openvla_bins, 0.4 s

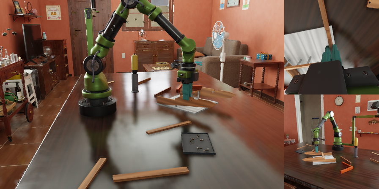R 200 10 1130, 2 96 27, -68 21 -70, 6. Camera 382, -2 -96 -27

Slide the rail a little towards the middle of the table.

126 128 127 128 127 128 61
